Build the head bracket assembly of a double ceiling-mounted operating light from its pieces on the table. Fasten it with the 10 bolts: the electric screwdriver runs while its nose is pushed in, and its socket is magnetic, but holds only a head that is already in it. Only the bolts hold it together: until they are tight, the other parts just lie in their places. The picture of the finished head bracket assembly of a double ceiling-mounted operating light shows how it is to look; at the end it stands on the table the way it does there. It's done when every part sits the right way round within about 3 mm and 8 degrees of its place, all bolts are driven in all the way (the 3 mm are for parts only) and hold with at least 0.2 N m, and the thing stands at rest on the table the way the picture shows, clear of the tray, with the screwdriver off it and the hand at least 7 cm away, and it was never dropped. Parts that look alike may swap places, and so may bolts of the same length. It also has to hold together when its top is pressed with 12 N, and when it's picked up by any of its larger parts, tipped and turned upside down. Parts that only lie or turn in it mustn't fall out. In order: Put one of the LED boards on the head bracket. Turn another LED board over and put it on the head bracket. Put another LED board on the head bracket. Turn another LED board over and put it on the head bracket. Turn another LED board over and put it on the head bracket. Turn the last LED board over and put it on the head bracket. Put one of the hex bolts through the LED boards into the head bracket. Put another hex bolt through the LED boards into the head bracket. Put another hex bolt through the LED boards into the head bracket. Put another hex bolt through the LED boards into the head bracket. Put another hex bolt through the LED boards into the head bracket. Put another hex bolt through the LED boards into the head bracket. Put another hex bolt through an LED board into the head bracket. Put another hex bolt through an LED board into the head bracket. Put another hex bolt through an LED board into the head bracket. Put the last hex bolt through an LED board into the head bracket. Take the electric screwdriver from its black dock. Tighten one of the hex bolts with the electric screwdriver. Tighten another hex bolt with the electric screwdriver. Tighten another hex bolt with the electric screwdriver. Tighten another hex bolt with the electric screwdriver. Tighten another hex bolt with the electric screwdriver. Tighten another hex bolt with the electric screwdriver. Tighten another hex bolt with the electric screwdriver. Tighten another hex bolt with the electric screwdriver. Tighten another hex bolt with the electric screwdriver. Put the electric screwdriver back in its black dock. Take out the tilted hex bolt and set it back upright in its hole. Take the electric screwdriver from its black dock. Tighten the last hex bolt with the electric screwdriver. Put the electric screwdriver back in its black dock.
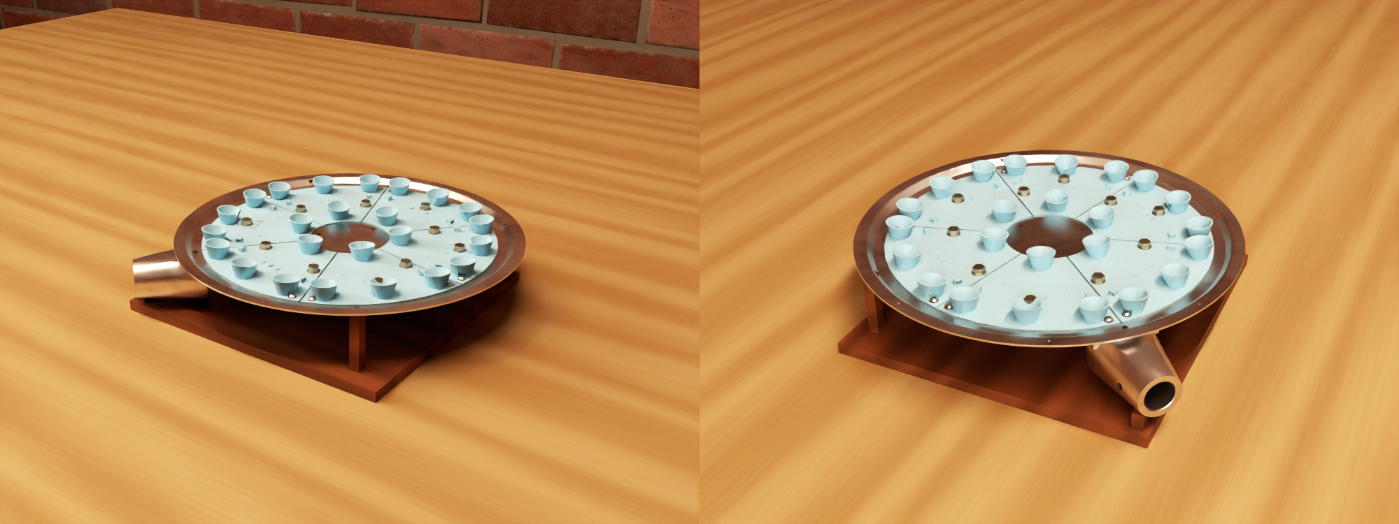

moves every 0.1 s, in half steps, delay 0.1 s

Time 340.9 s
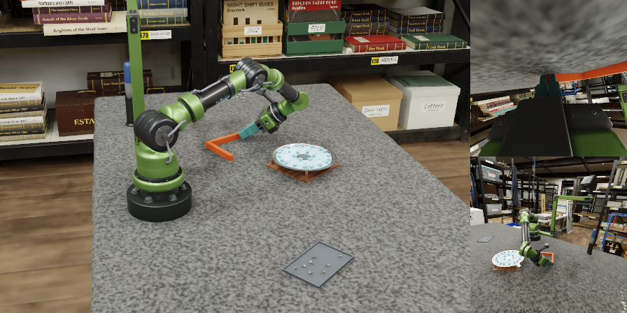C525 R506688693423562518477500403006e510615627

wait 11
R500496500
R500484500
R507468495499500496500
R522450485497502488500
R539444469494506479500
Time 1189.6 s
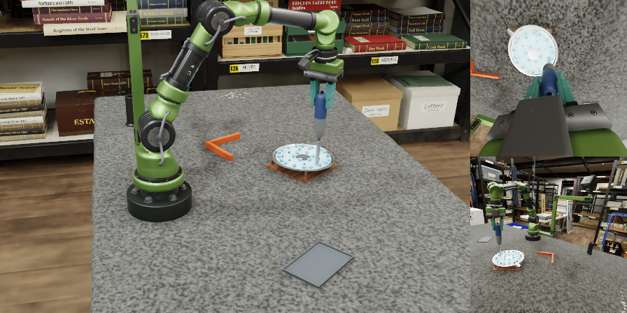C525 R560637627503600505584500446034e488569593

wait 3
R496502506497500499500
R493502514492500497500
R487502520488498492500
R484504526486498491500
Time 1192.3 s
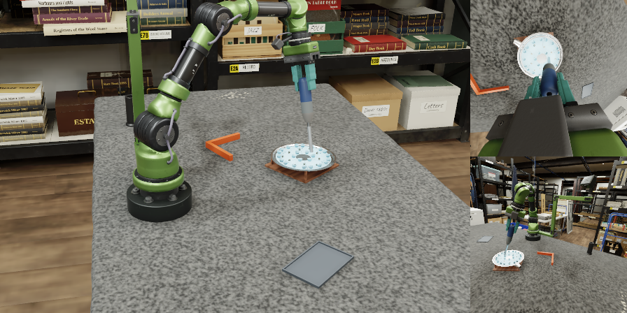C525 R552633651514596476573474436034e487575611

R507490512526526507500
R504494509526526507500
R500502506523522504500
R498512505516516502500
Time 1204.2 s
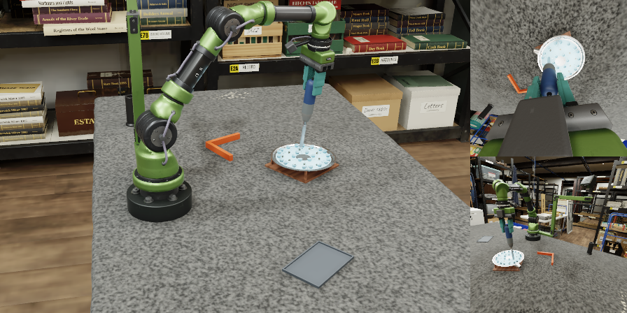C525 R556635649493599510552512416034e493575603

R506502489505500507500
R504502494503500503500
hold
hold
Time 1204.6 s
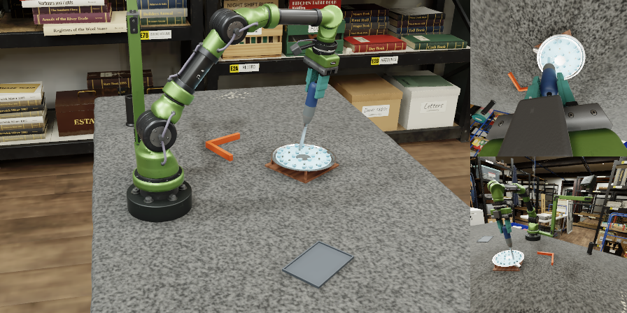C525 R557635647490599513552517416034e496576601

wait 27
R500500500
R500502500
hold
R499500498
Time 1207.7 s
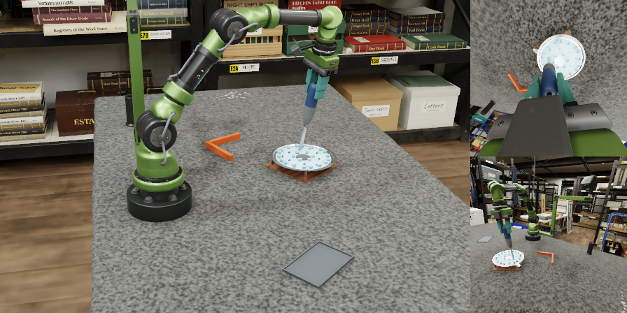C525 R557636647490599513552517416034e495576601

R499500498
R502500499
hold
R500500500500500500500
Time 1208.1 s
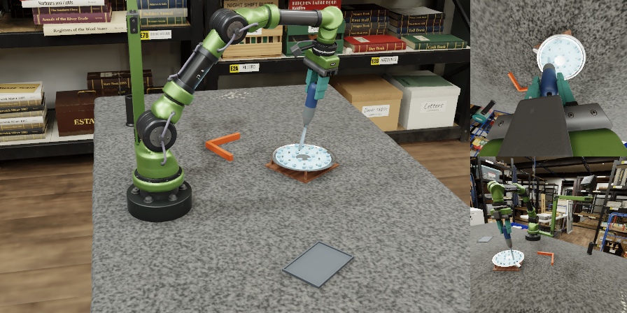C525 R558636647489599513552517416034e496576601

hold
hold
hold
hold
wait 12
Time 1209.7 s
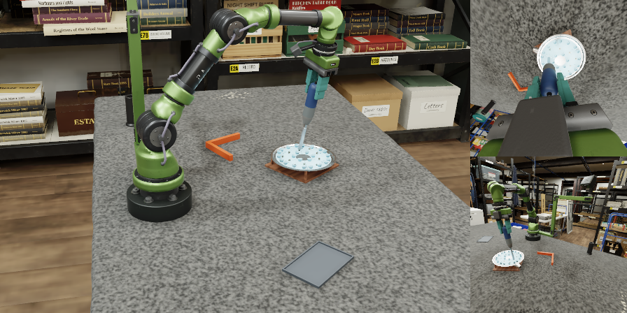C525 R557636647489598514552517416034e496576601

hold
hold
hold
hold
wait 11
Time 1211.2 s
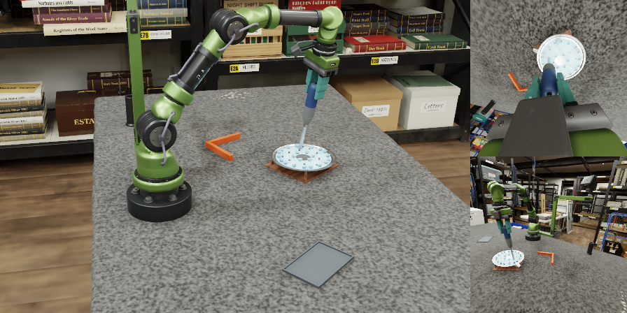C525 R557636647489599514552517416034e496576601

hold
hold
hold
hold
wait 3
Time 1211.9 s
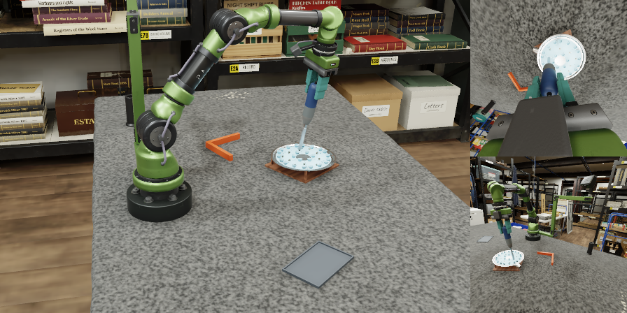C525 R557636647489599514552517416034e496576601

hold
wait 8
R499500503499496498500
R497498503499492498500
R496498506499488496500
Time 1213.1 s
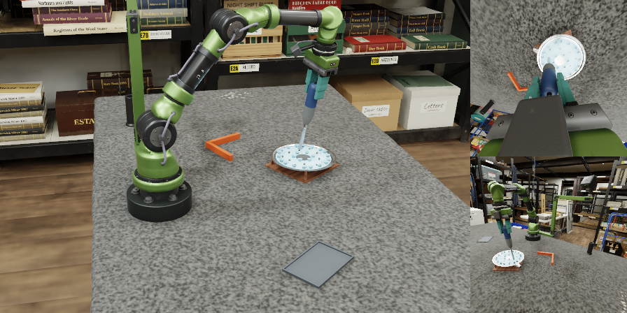C525 R557636647490599513554517417034e496576601

R492498507498482494500
R491498510497478493500
R489498511497476493500
R488498509499476492500
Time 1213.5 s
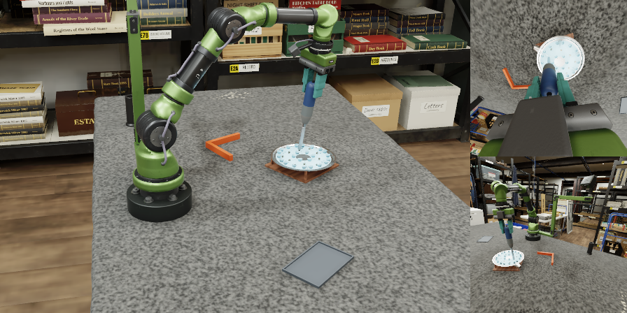C525 R556636649492599510565513425034e494576602

R488498509499474492500
R488498509497472493500
R487498510497474493500
R488498507497476493500
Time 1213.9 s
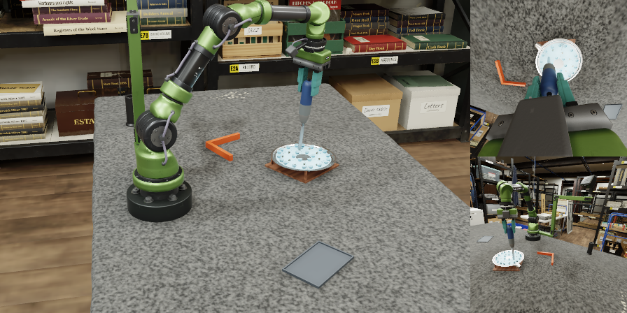C525 R553635651497600507580507440034e492574602

R487498505498478494500
R491498504499480496500
R493498503500484496500
R494498502499490498500
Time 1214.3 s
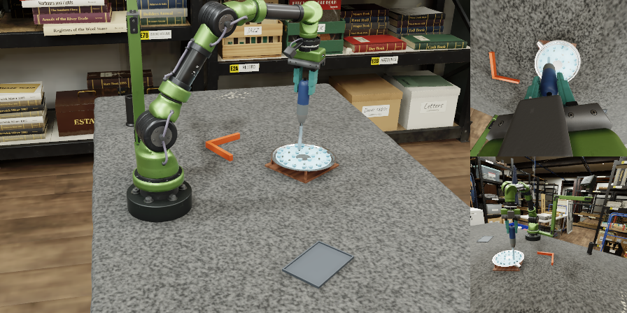C525 R551635652501600505588502453034e489572602

R496498501499494498500
hold
hold
hold
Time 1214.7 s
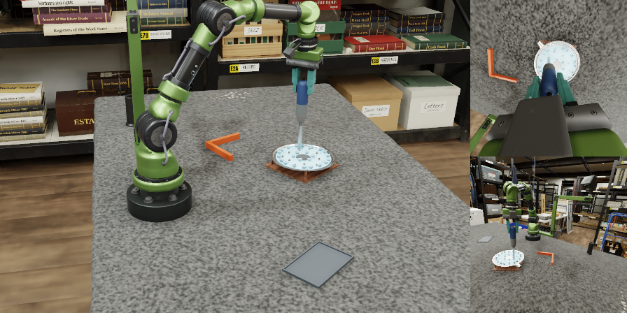C525 R550635652502600505590500457034e488572601

hold
hold
hold
Re496500506
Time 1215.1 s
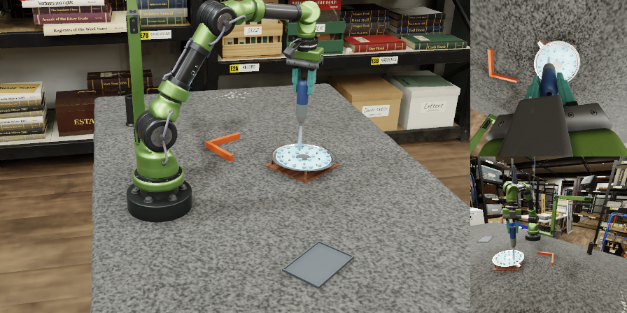C525 R550635652502600505590500457034e488572601

hold
R500498500
hold
hold
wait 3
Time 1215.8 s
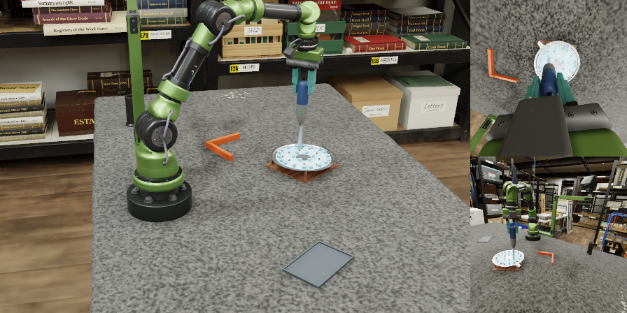C525 R550636652502600505590500457034e488571602

hold
hold
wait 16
R500500500
R500502500
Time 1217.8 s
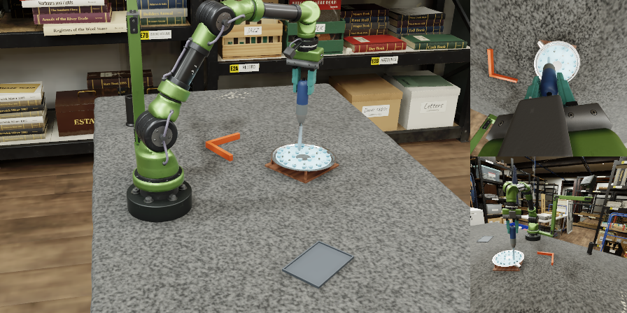C525 R550636652502600505590500457034e488571602

R500506500
R500510500
R500512500
R500514500
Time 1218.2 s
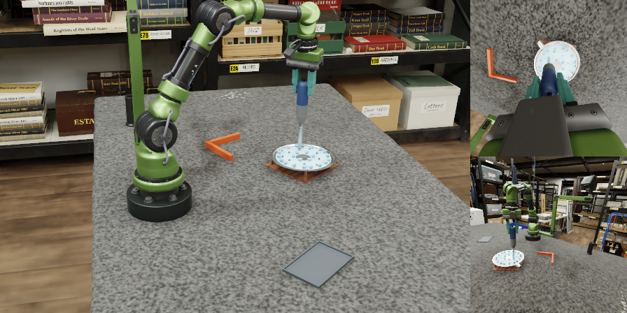C525 R550636652502600505590500457034e488572602

hold
R500512500
hold
hold
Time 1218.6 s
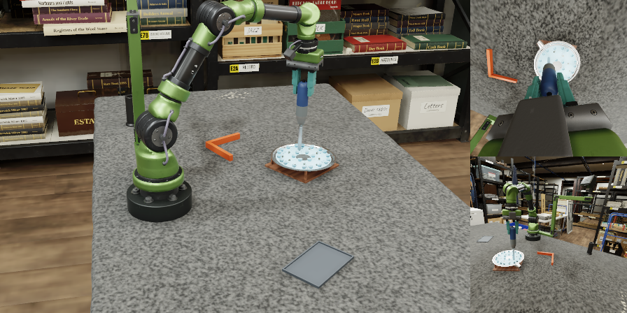C525 R550637652502600505590500457034e488572602

hold
R500512500
hold
hold
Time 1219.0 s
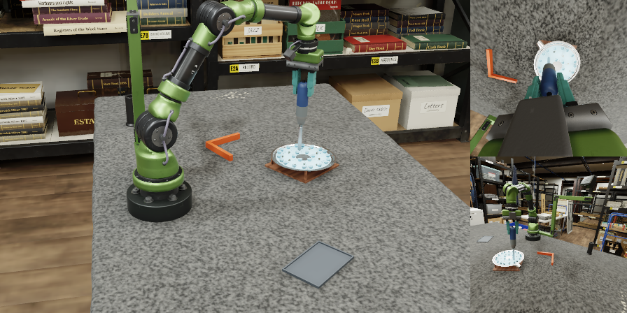C525 R550637652502600505590500457034e488572602

hold
hold
hold
hold
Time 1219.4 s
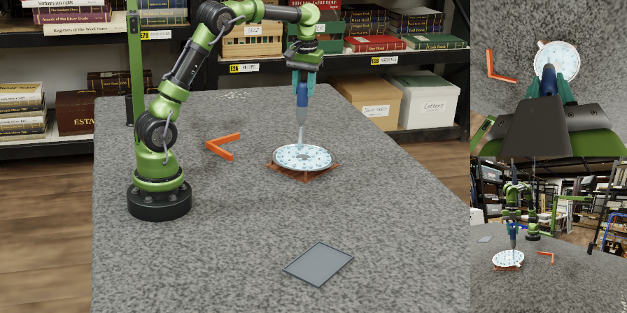C525 R550637652502600505590500457034e488572602

hold
hold
hold
hold
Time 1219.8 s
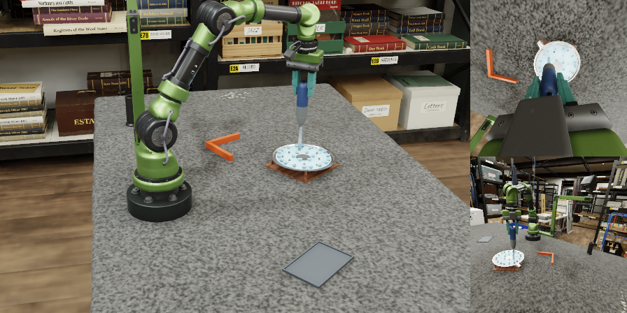C525 R550637652502600505590500457034e488572602

hold
hold
hold
hold
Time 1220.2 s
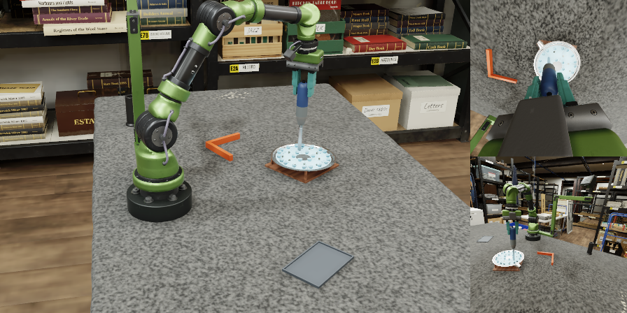C525 R550637652502600505590500457034e488572602

hold
hold
hold
hold
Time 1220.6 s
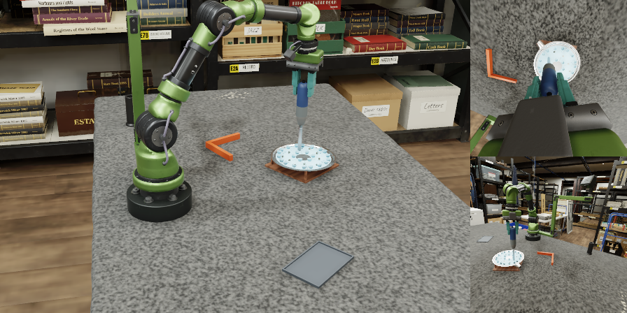C525 R550637652502600505590500457034e488572602

hold
hold
R500504500
R500502500
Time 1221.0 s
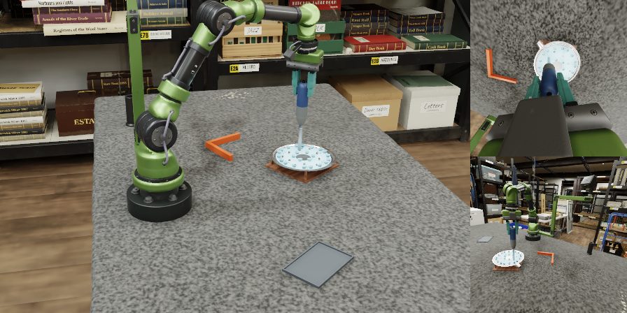C525 R550637652502600505590500457034e488572602

R498500501
R498500501
hold
R500502500
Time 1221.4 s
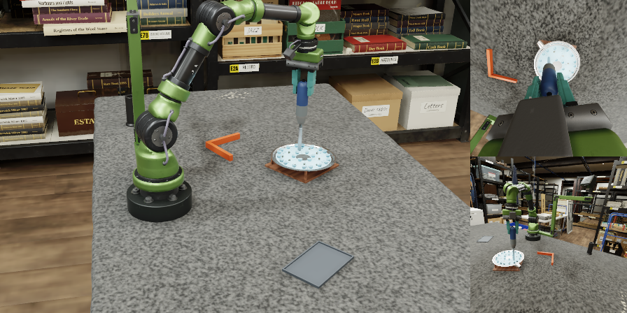C525 R550636652502600505590500457034e488572602

hold
hold
hold
hold
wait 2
